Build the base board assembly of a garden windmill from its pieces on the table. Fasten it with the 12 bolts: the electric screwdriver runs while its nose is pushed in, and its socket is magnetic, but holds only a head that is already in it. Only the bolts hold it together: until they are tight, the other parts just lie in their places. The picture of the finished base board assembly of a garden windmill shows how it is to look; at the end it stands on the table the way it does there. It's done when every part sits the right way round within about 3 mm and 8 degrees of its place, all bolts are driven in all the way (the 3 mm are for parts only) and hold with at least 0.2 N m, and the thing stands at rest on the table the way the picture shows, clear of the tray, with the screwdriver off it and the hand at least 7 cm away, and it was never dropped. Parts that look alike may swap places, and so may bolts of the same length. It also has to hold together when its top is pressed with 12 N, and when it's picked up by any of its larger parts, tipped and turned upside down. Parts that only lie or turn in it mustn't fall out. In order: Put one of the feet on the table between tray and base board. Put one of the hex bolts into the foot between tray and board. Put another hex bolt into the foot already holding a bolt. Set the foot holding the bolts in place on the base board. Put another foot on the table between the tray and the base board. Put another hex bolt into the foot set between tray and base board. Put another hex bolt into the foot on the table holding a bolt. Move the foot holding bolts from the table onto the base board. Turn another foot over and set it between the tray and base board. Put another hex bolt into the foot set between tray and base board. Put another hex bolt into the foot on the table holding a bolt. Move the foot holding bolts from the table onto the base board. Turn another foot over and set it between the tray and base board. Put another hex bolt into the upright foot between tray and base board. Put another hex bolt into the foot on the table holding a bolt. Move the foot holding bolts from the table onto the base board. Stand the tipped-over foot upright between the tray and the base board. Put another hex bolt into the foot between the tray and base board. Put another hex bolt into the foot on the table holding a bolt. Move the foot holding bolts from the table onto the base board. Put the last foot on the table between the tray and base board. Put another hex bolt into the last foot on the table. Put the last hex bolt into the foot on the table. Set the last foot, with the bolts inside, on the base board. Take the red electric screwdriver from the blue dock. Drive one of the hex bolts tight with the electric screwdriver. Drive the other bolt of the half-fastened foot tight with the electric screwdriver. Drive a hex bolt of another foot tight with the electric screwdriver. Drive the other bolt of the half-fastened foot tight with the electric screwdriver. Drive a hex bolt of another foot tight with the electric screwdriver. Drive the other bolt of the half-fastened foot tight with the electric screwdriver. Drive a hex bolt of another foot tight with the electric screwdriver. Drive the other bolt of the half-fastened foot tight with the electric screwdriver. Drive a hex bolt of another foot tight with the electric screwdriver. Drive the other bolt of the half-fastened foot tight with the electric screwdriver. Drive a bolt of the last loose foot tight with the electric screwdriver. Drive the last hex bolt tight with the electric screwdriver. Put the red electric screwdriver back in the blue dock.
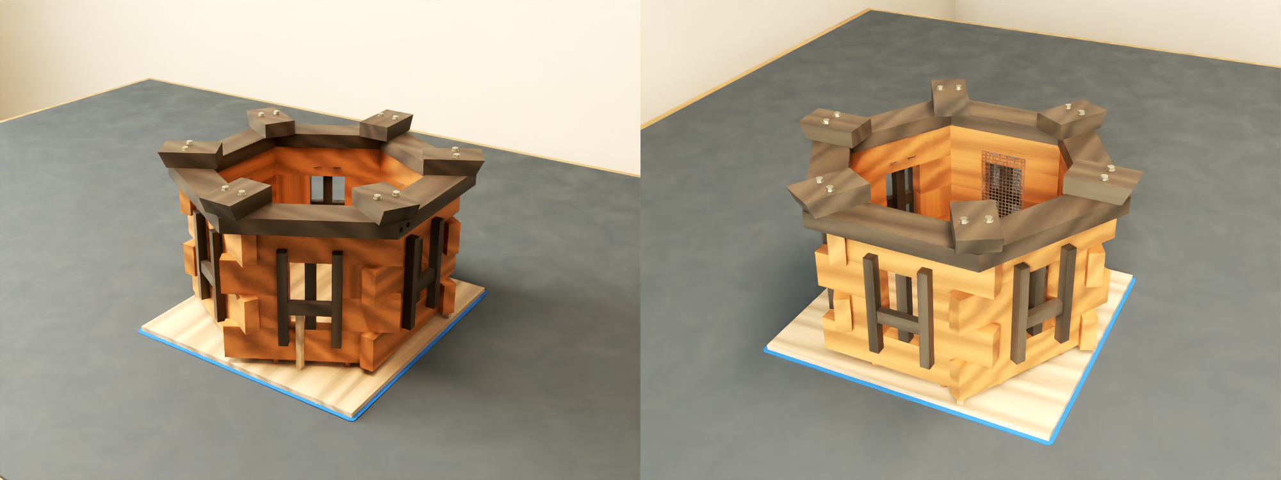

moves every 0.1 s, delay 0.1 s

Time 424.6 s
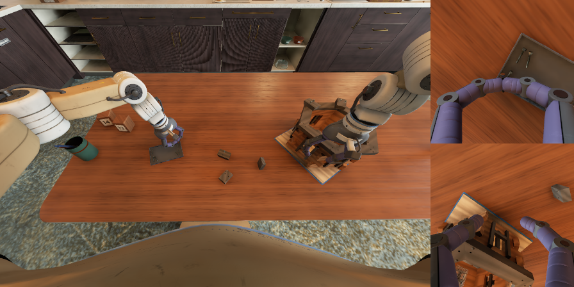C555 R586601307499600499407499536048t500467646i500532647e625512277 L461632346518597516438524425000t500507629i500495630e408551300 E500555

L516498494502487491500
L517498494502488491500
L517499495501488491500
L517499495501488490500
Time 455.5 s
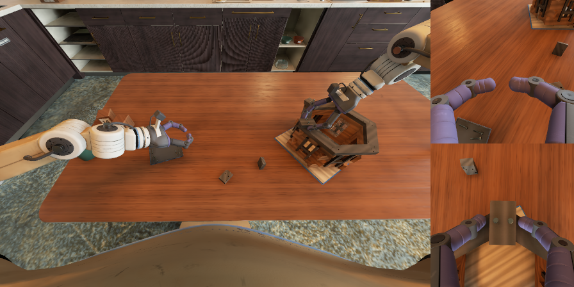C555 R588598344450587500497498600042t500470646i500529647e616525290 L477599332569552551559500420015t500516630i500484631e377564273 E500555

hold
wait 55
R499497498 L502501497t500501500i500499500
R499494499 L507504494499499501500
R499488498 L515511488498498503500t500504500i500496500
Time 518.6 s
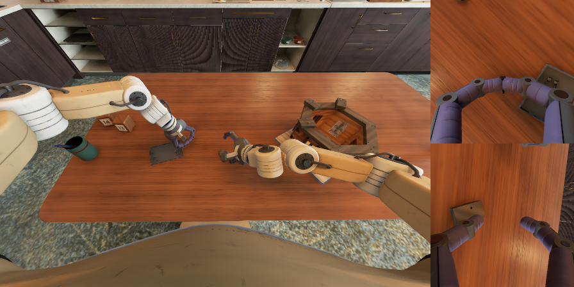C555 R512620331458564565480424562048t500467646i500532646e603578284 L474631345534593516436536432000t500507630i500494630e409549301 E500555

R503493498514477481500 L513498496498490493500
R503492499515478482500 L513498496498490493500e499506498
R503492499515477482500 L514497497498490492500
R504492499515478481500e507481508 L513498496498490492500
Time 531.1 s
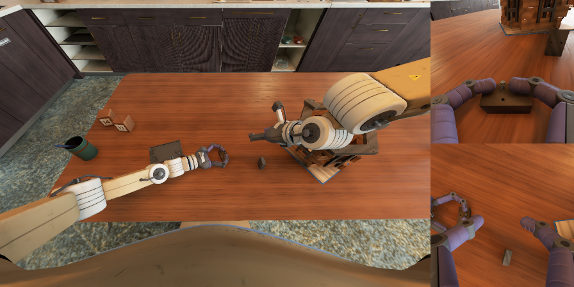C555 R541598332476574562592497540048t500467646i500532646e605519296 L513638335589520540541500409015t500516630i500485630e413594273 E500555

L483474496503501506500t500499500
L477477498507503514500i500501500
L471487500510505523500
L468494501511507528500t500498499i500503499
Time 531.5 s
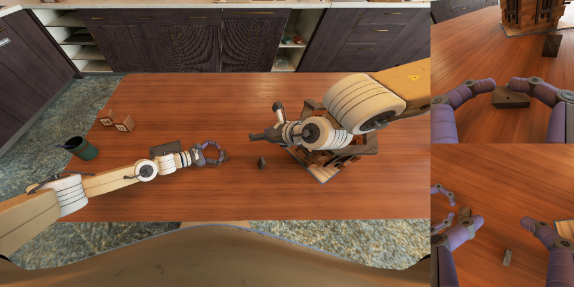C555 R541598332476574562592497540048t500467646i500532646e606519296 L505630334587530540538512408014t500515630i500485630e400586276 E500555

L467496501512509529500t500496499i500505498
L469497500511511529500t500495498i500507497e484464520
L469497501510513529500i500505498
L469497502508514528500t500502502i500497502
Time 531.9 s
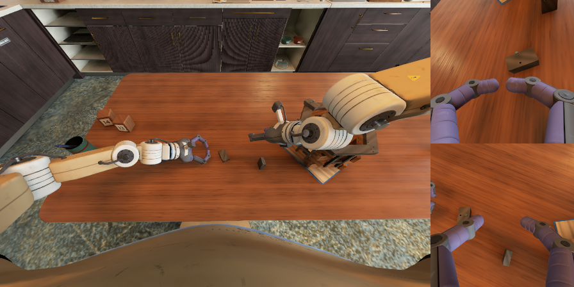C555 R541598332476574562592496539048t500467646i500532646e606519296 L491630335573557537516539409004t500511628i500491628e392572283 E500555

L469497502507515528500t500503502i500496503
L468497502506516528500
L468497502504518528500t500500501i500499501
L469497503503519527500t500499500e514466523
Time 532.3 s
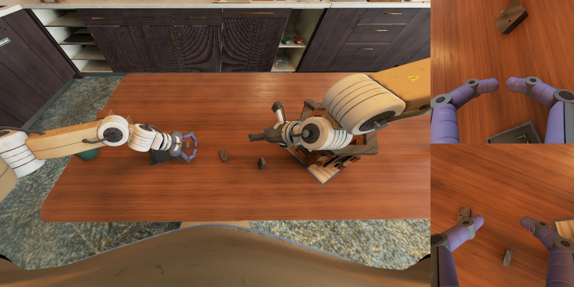C555 R541598332476574562592496539048t500467646i500532646e606519296 L478630336554578530479548415009t500513630i500488631e392559290 E500555

L469497503502520527500
L469497502500520526500i500501500
L469497501498521525500
L472504501497519522500t500498499i500503498
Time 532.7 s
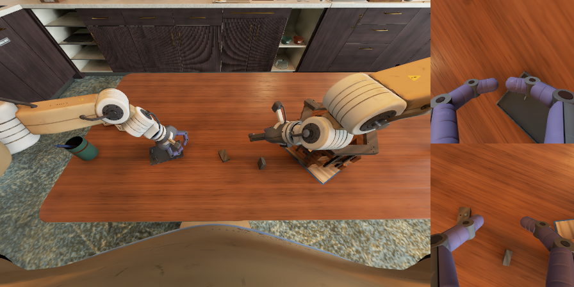C555 R541598332476575562592496539048t500467646i500532646e606519295 L464629337530593521441535427008t500512630i500488631e398547297 E500555

L478511501497515517500t500496498i500506497
L487515500498509510500t500500501i500500501
L494515499t500501501
L498510498i500497502
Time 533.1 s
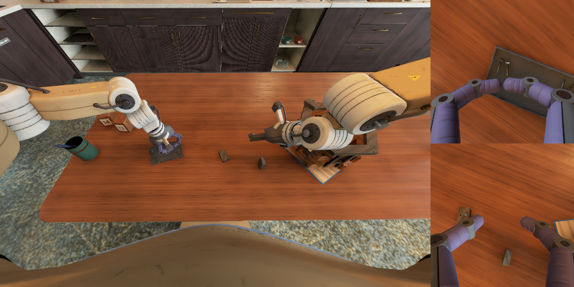C555 R541598332476575562592496539048t500467646i500532646e605519295 L456634337514598514423520439003t500510629i500491630e404547300 E500555

L500503499500500501500
L500499499
hold
hold
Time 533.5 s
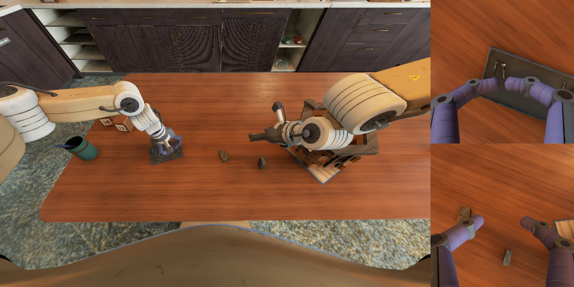C555 R541598332476574562592496539048t500467646i500532646e606519295 L456636337513598514423519439006t500511630i500489631e404547300 E500555

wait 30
L500501499
L501506499500499500500
L501511499
L501513499
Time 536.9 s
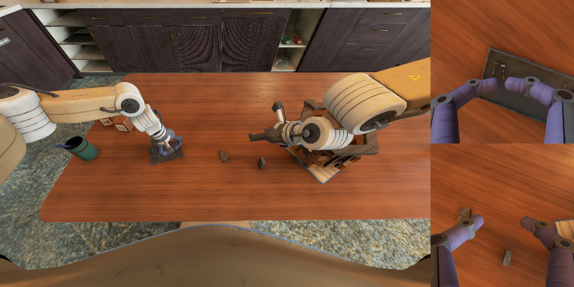C555 R541598332476575562592497539048t500467646i500532646e606519295 L456638337513598514423519439006t500511630i500489631e405549300 E500555

L501512498500499500500
L501510498
L500507498
L500503499
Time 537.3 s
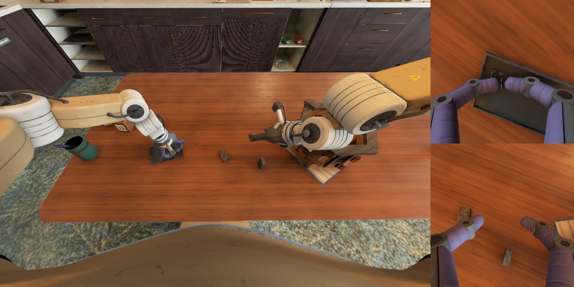C555 R541598332476575562592497539048t500467646i500532646e606519295 L457643337513598513424519438006t500511630i500489631e406552300 E500555

hold
hold
hold
Lt500502502
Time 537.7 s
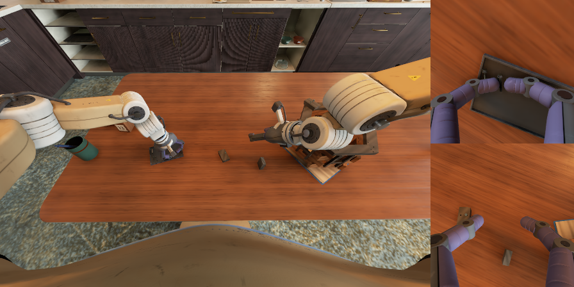C555 R541598332476574562592497539048t500467646i500532646e606519296 L456644337513598513424519438006t500511629i500489631e406552300 E500555

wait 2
L500499499t500498502i500504500
Lt500496501i500505500
Li500505500
Lt500496500i500505499
L500498499t500500499i500503498
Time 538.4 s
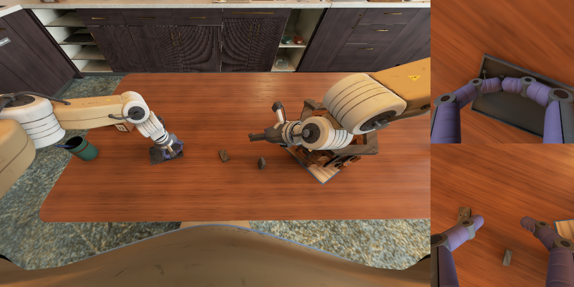C555 R541598332476575562592497539048t500467646i500532646e606519295 L456644337513598513424519438000t500507630i500493631e406552300 E500555

Lt500499498i500505496
L500499500t500498498i500506496
Lt500496498i500506497
L500499499i500507497
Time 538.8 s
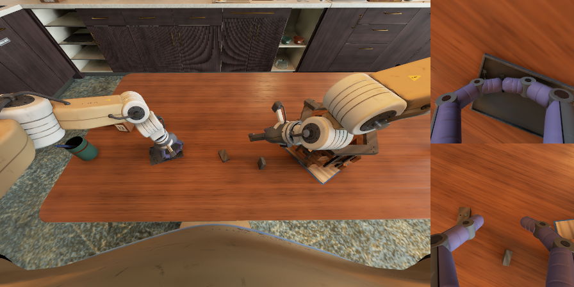C555 R541598332476575562592497539048t500467646i500532646e606519295 L457644337513598514424519438000t500507629i500494630e406552300 E500555

Lt500495498i500507496
L500500499
hold
hold
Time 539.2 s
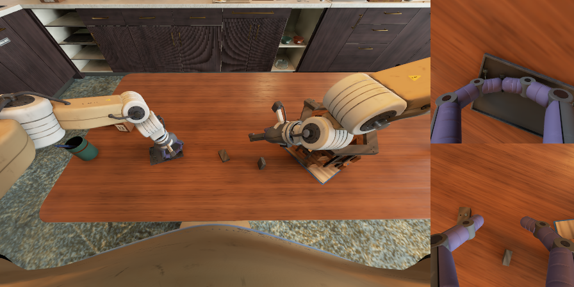C555 R541598332476574562592496539048t500467646i500532646e606519295 L457644337513598514424519438000t500507629i500494630e406552300 E500555

L500499498i500508496
hold
hold
Lt500496497
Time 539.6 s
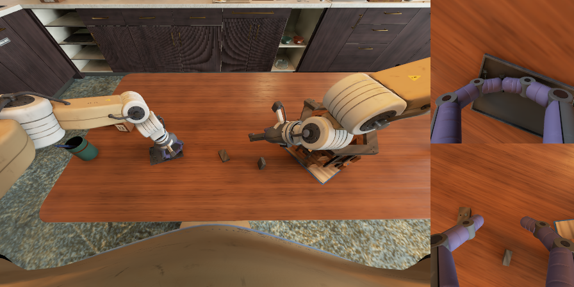C555 R541598332476575562592497539048t500467646i500532646e606519295 L457644337513598514424519438000t500507630i500494631e406552300 E500555

Le499523492
hold
L498500498500500500500i500507496
hold
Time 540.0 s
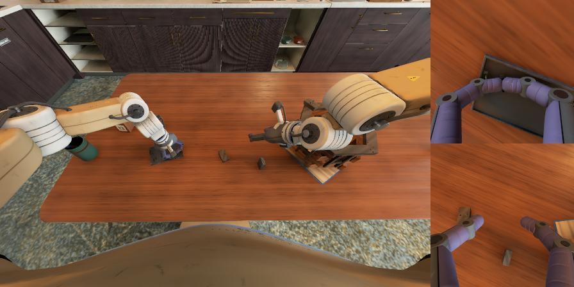C555 R541598332476574562592496540048t500467646i500532646e606519295 L457644337513598514424519438000t500507630i500494631e406558298 E500555

hold
hold
hold
hold
hold
hold
Lt500495497
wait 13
Lt500495496
L500499499t500497498i500504498
L500496500500500501500t500499500i500501500
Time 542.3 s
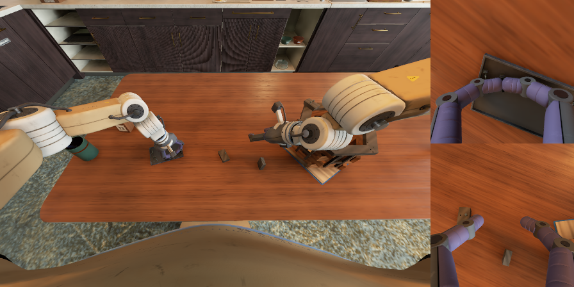C555 R541598332476574562592497539048t500467646i500532646e606519296 L457644337513598514424519438000t500507630i500494631e406558298 E500555

L499494500499500501500t500502500i500498500
L499493500499500501500t500501500i500499500
L500497500499500501500t500503500i500497500
L500501500499500501500t500503500i500496500
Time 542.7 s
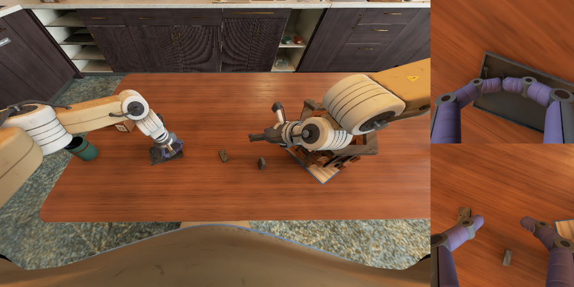C555 R541598332476574562592497539048t500467646i500532646e606519295 L456643338512599512423517438001t500510630i500492631e407557298 E500555

L500504500
L500505500500500501500
L500505499
L500498499500500500500t500501501
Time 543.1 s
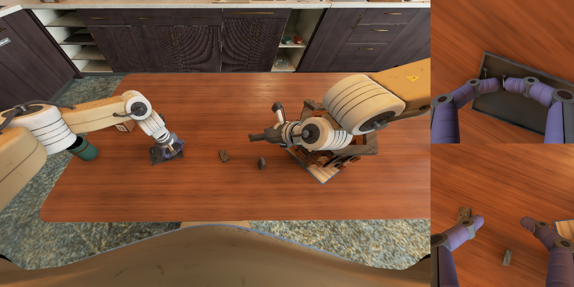C555 R541598332476574562592496539048t500467646i500532646e606519296 L456644338511599512423516438004t500510628i500489631e408558299 E500555

hold
hold
hold
hold
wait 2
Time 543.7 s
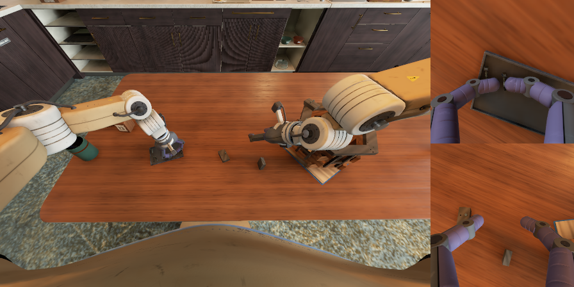C555 R541598332476574562592497539048t500467646i500532646e606519295 L456644338511599512423516438006t500511630i500489631e408557299 E500555

L500499498t500497501i500504500
Lt500495501i500505500
Lt500496500i500505500
Li500502500
Lt500499499i500504498
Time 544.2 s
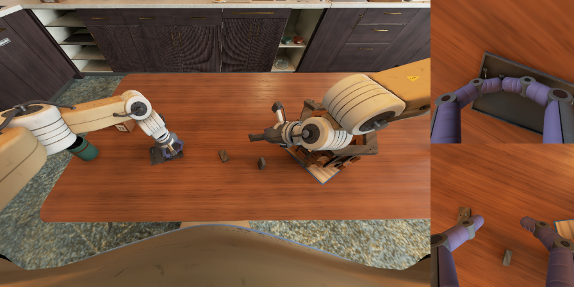C555 R541598332476574562592497539048t500467646i500532646e606519295 L456644338511599512423516438000t500507630i500493631e408557299 E500555

Lt500497498i500506496
hold
Li500506496
L499500499
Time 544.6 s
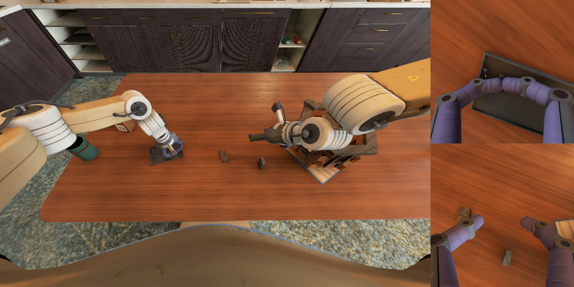C555 R541598332476574562592497539048t500467646i500532646e606519295 L456644338511599512423516438000t500507630i500494631e408557299 E500555

hold
hold
hold
hold
Le503511497
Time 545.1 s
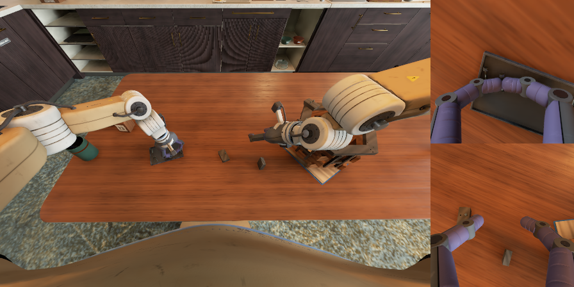C555 R541598332476574562592497539048t500467646i500532646e606519296 L456644338511599512423516438000t500507630i500493630e408557299 E500555

hold
L499499498
L496498498
L493498498
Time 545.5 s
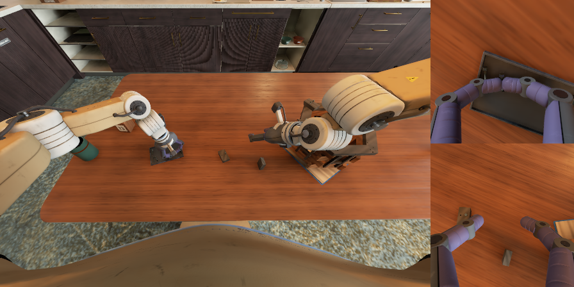C555 R541598332476574562592497539048t500467646i500532646e606520296 L456644338511599511423516438000t500507630i500494630e407560298 E500555

L490498498
L490498498
L491498498
L494499499
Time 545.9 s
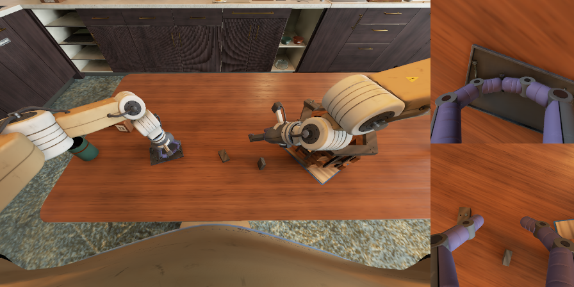C555 R541598332476575562592497539048t500467646i500532646e606520295 L452644337511599512423516438000t500507630i500494630e404560296 E500555

L497499499
Li500506497
Lt500497498
hold
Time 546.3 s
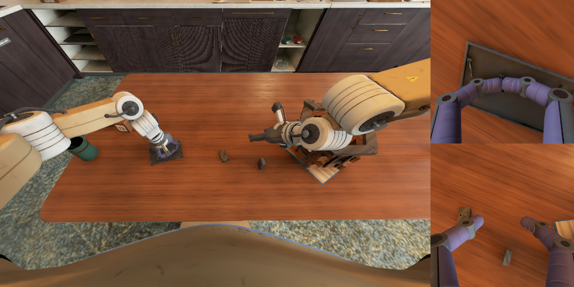C555 R541598332476574562592496539048t500467646i500532646e606520295 L451644337511599512423516438000t500507630i500494631e404560296 E500555

hold
Li500504498
Lt500499499i500502499
Lt500501500i500499500
Lt500504500i500497500
Li500496500
Li500496500
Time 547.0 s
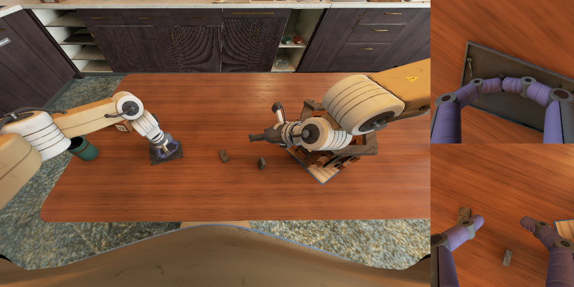C555 R541598332476574562592497539048t500467646i500532646e606520296 L451644337511599512423516438001t500509630i500492631e404560296 E500555

hold
hold
L500498499
L500496499
L500493499
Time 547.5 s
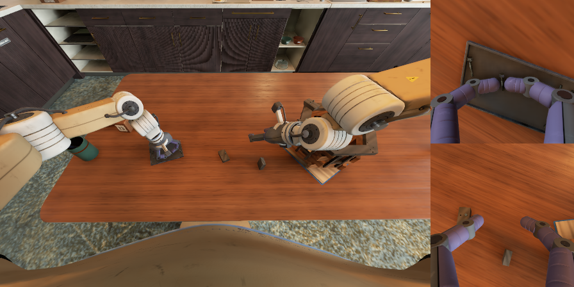C555 R541598332476575562592497539048t500467646i500532646e606520295 L451644337511599512423516438005t500511630i500489631e404560296 E500555

L500489498
L500486498e499490503
L501485498
L501485498e500488504
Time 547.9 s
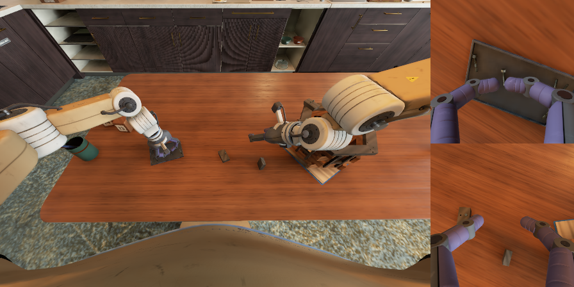C555 R541598332476574562592496539048t500467646i500532646e606520296 L451639337511599512423516438005t500511630i500489631e403557297 E500555

L500489498
hold
L500499498
hold
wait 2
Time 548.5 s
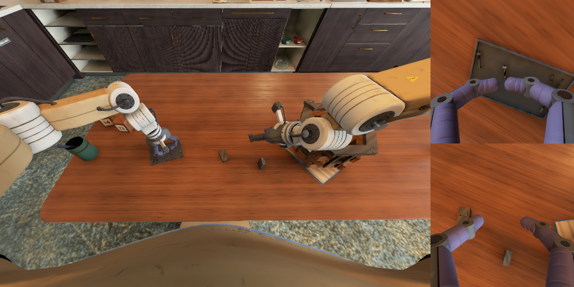C555 R541598332476575562592497539048t500467646i500532646e606519295 L451637337511599512423516438005t500511630i500489631e402555297 E500555

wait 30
L500499499500500501500
L500501499498500503500
L501505498496499505500e518494509
L502510498494499507500
L502511499494499508500e532493512
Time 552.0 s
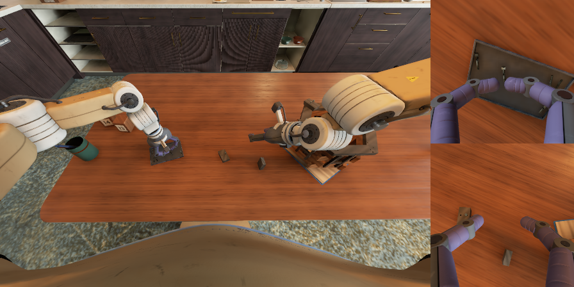C555 R541598332476575562592496539048t500467646i500532646e606519296 L451640336505600506423508437005t500511630i500489631e409553300 E500555

L501509499496500506500
L500506500498500504500
L499507498
L499506498
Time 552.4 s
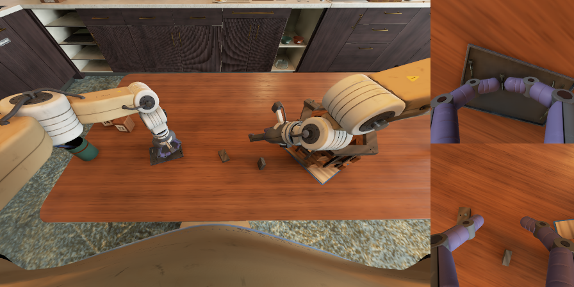C555 R541598332476574562592497539048t500467646i500532646e605519295 L451643336498600502423500436005t500511630i500489631e416553302 E500555

hold
hold
hold
hold
hold
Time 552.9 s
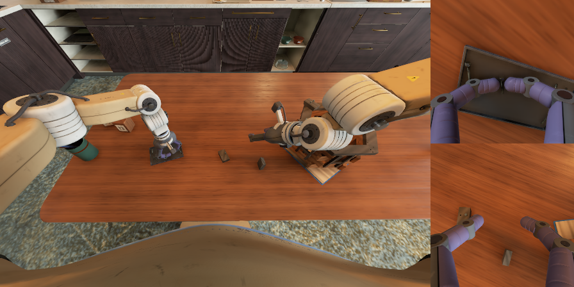C555 R541598332476574562592497539048t500467646i500532646e606519295 L451645336498600502423500436005t500511630i500489630e416553302 E500555

hold
L500499499
Lt500496500i500503500
Lt500495500i500505500
hold
Lt500497500i500505500
L500500498t500500499i500502498
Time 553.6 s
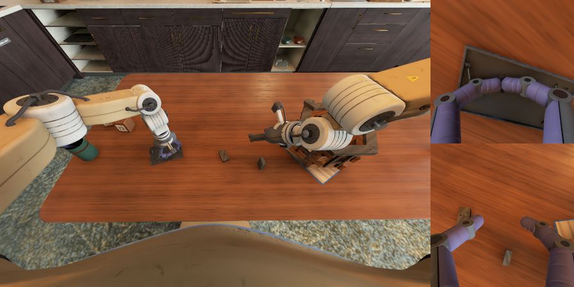C555 R541598332476574562592497539048t500467646i500532646e606519295 L451644336498600502423500436000t500507630i500493631e416553302 E500555

Lt500498498i500504497
L499500498
L499499499t500497499
hold
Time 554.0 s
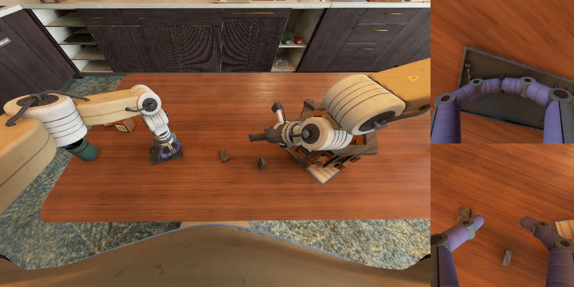C555 R541598332476574562592497539048t500467646i500532646e606519295 L451645336498600502423500436000t500507629i500493630e416553302 E500555

Li500505498
hold
Lt500496498i500506497
Li500507496
hold
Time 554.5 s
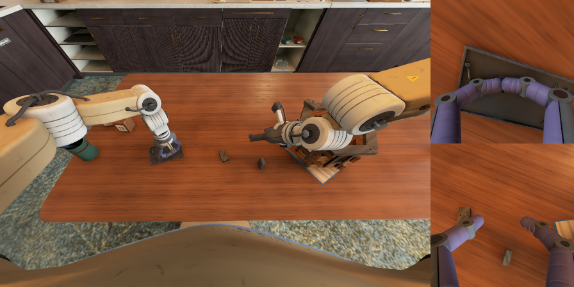C555 R541598332476574562592497539048t500467646i500532646e606519296 L451645336498600502423500436000t500507629i500493630e416553302 E500555

hold
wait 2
Le501514496
hold
L499495498
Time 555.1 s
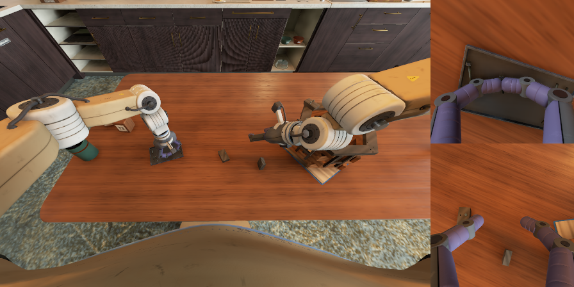C555 R541598332476575562592497539048t500467646i500532646e606519295 L451644336499600502423500436000t500506629i500493630e416557301 E500555

L500489499e500490503
L501484499t500498499i500505498
L500482499i500504498e499482504
L500486499
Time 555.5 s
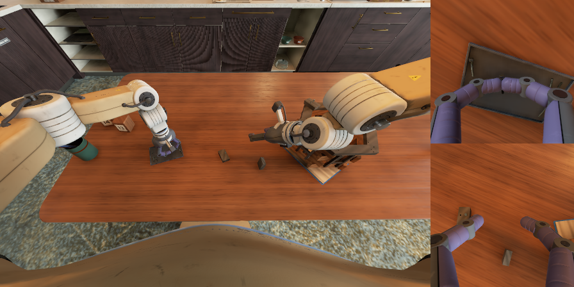C555 R541598332476575562592497539048t500467646i500532646e606519295 L451639336498600502423500436000t500506629i500494630e415551302 E500555

L499493499i500504498
hold
hold
hold
hold
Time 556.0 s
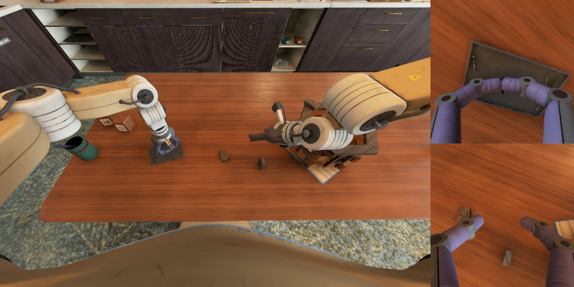C555 R541598332476574562592497539048t500467646i500532646e606519295 L451638337498600502423500436000t500506629i500494630e414550303 E500555

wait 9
L500496498
L500494498e502493501
L503490499501499499500
L507487499501497497500e499486502
L511489498502493495500
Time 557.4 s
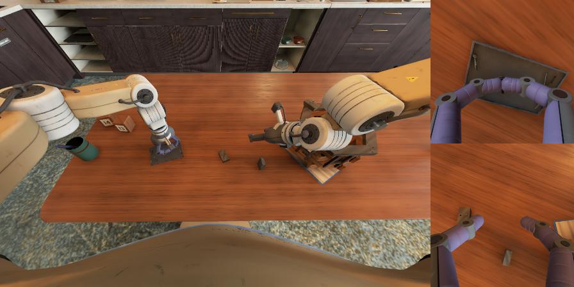C555 R541599332476574562592496539048t500467646i500532646e606520296 L452636337499600503424501435000t500506629i500494630e414547303 E500555

L515492498503490492500e492494499
L517495498503488491500
L517496498502487490500
L519497498502487489500
